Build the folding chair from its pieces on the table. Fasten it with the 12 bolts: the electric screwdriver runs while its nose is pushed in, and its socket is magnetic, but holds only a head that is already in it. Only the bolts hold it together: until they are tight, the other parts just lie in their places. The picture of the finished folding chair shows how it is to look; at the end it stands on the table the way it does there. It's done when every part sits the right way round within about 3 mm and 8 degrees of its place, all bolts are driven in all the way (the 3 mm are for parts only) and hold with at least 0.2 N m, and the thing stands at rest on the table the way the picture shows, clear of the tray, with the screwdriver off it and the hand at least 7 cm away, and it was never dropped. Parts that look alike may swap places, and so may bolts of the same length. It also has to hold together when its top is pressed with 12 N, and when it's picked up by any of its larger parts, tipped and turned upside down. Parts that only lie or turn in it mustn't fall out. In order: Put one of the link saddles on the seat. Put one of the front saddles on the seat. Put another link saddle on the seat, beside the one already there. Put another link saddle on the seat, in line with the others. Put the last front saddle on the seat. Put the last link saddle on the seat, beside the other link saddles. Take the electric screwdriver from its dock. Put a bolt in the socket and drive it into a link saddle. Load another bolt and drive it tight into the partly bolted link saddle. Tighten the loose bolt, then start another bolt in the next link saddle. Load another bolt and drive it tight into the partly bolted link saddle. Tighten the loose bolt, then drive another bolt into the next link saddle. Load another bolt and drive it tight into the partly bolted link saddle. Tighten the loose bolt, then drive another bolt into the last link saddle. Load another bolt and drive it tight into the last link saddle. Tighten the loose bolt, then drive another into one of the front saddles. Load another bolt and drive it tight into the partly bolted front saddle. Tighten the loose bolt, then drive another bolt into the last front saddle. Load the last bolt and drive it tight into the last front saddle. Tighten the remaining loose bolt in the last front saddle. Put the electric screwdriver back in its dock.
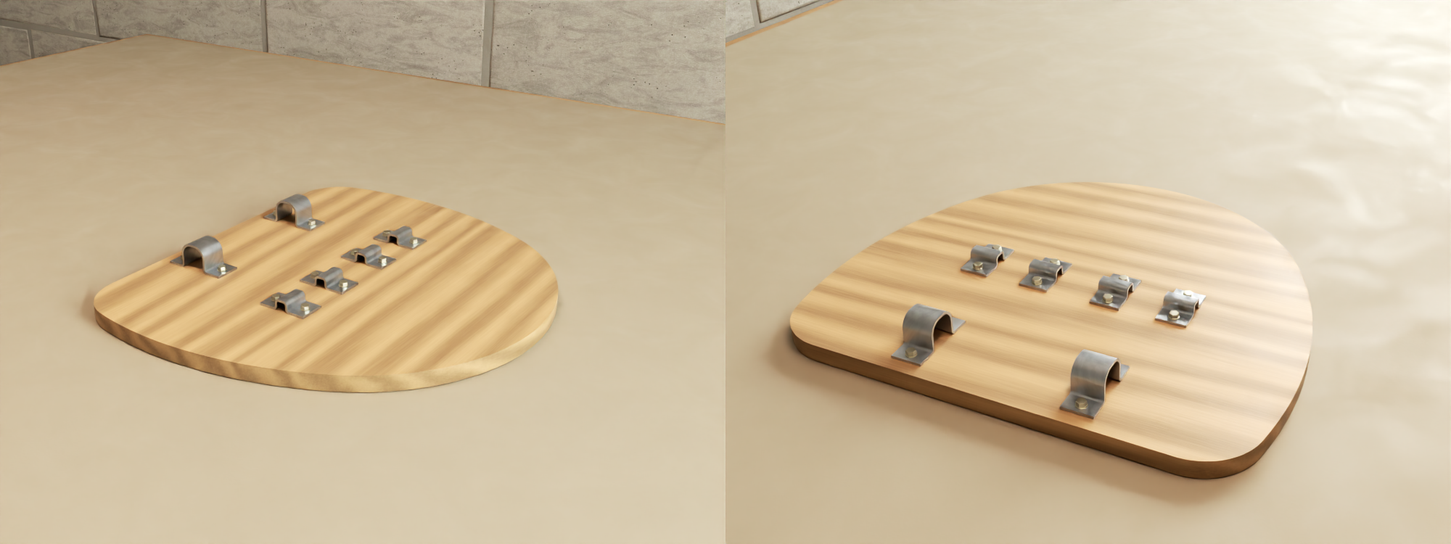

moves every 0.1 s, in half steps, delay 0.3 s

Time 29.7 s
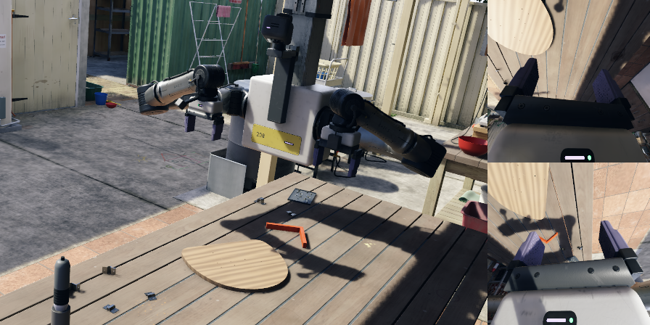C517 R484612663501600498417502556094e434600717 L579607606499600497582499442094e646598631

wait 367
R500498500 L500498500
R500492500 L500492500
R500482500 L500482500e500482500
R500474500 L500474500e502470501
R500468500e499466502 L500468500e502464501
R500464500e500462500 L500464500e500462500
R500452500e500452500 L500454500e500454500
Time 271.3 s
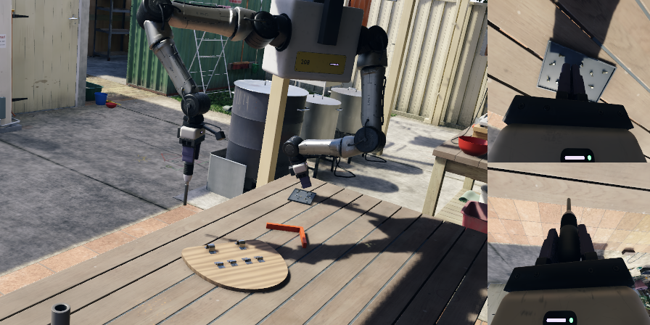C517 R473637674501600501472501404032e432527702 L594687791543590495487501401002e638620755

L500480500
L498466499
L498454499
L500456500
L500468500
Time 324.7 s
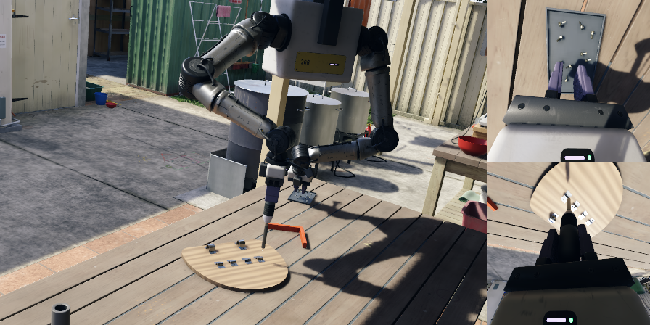C517 R538645628500600501490501401031e473568663 L586688785518590539591500459022e653620763

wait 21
L500500500500500500494
R501504498 L500502500
R501510498
R500518500 L501504498
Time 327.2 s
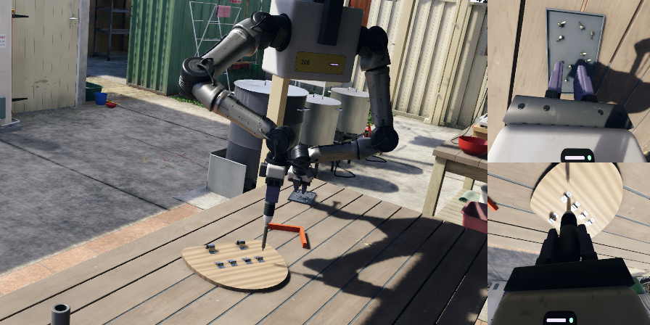C517 R539645628500600501490501401031e473568663 L586688784518590539591500458022e653619763

R500522500 L500506497500500500494
R500524497 L500510497
R500520497 L500510500
R501514498 L502512501
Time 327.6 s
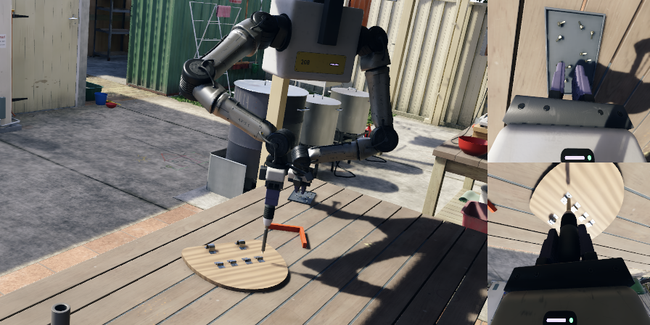C517 R539648627500600501490501401031e475570664 L586689784518590539591500458010e653620763

R503506500 L500512500
R501502498 L500512500
R498502499 L498510499500500500503
L498508499500500500503
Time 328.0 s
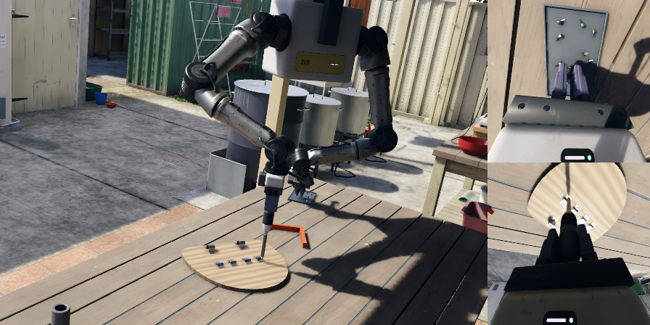C517 R539652627500600501490501401031e476572664 L587691784518590539591500458010e652620764

R498500499 L500504500500500500503
R500500497 L501504498500500500503
L501504498500500500496
R500502500 L500504500
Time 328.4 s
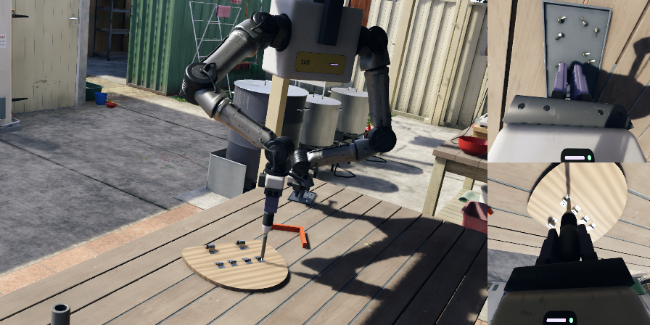C517 R539653627500600501490501401031e476572664 L586693784518590540591500458013e651620764

hold
L498502499
R500500500 L498504499
hold
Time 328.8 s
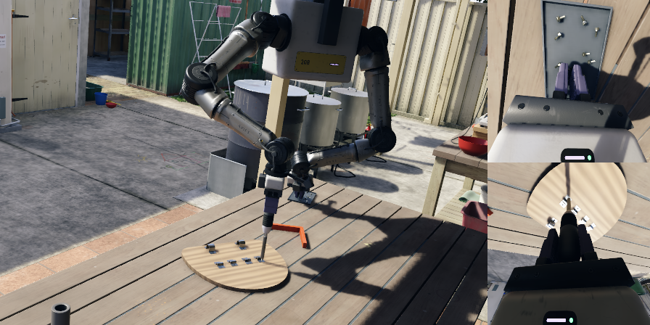C517 R539653627500600501490501401031e476572664 L587694784518590540591500458008e651620764

L500504500
L500504500500500500497
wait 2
L500504500500500500504
hold
L501504498500500500504
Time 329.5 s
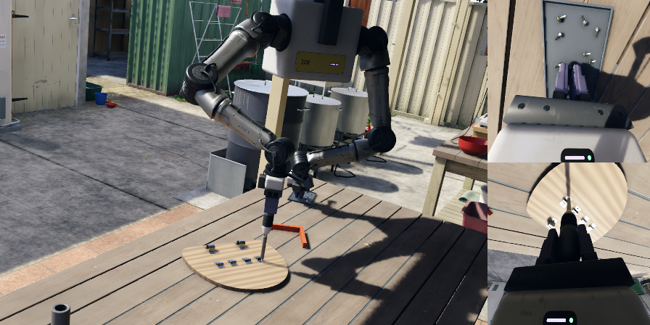C517 R539653627500600501490501401031e476572664 L586694784518590540591500458008e651620764

hold
hold
hold
hold
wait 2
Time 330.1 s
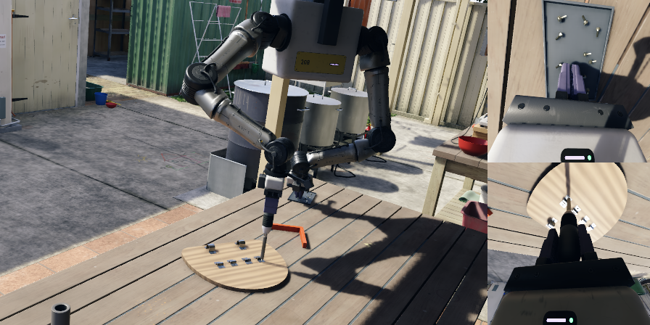C517 R539653627500600501490501401031e476572664 L586694784518590540591500458003e651620764

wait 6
R500496500
R500494500
R500492497
hold
R501498498
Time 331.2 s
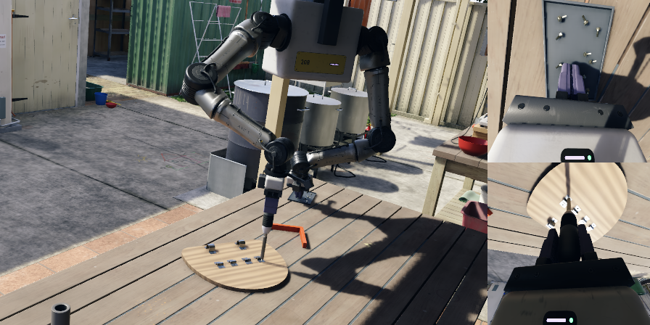C517 R539653627500600501490501401031e476572664 L586694784518590540591500458002e651620764

R501500498
R501502498
hold
R500500500
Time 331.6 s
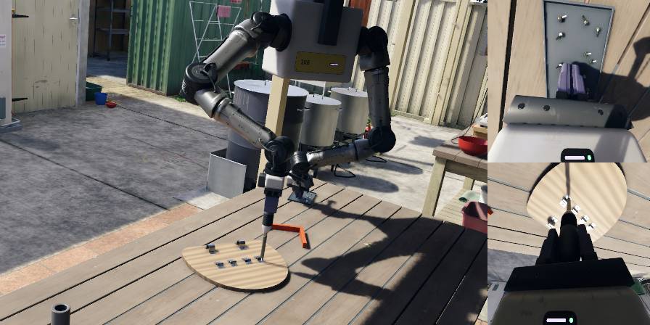C517 R539653627500600501490501401031e476572664 L586694784518590540591500458002e651620764

R500500500
hold
R500500500
hold
hold
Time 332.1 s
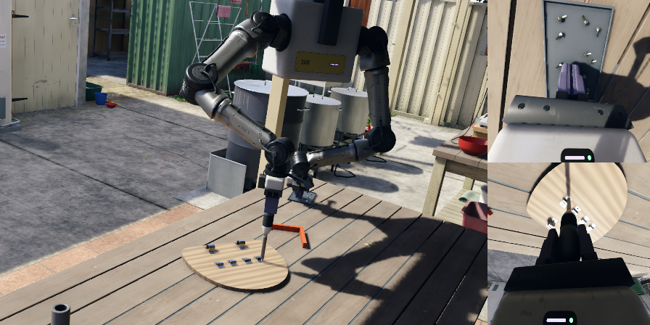C517 R539653627500600501490501401031e476572664 L586694784518590540591500458002e651620764

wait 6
R500496500
R500494500
R500494500
hold
hold
hold
R498500499
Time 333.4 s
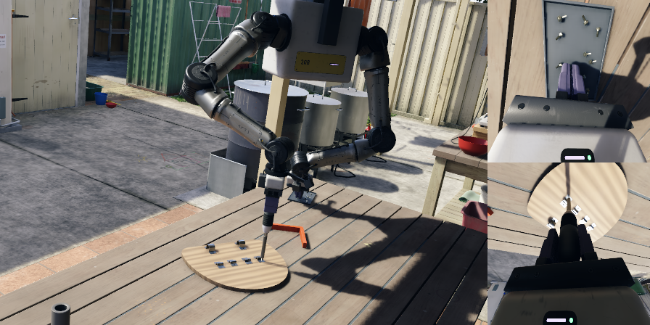C517 R539653627500600501490501401031e476572664 L586694784518590540591500458002e651620764

R498502499
R501502498
R501500498
R500500500
R497500500
hold
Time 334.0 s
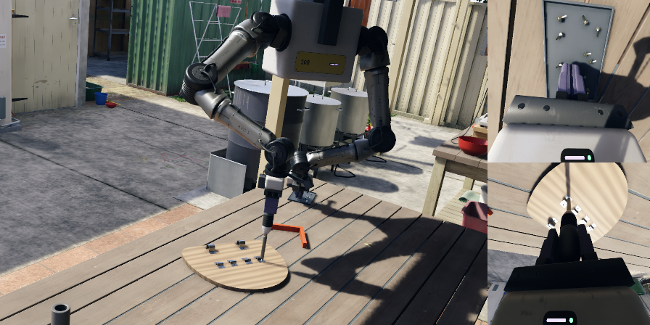C517 R539653627500600501490501401031e476572664 L586694784518590540591500458002e651620764

hold
hold
hold
hold
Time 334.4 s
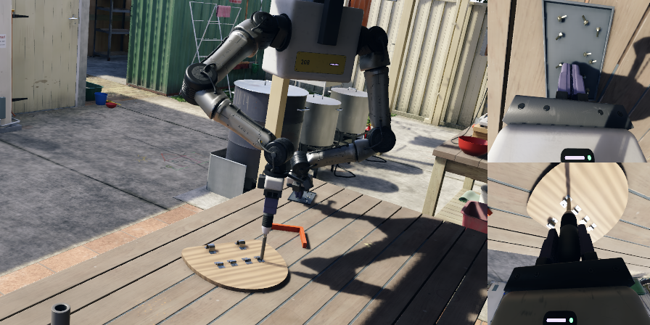C517 R539654627500600501490501401031e476572664 L586694784518590540591500458002e651620764

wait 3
R501500498 L503502500
R501502498 L503498500
R501506498 L503490500
R500508500 L503480500
R500508500 L501474498
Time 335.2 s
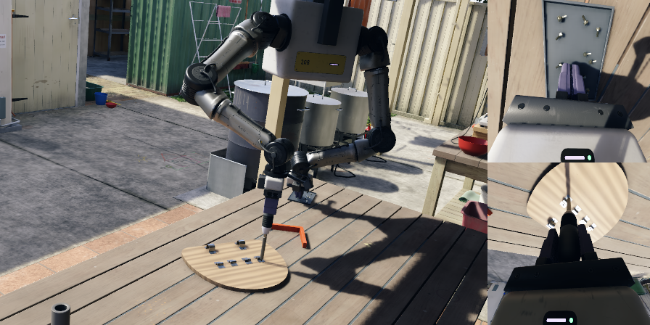C517 R539654627500600501490501401031e476573664 L586694784518590540591500458002e651620764

R500510500 L503472500
L502476501
L500482500e504496491
hold
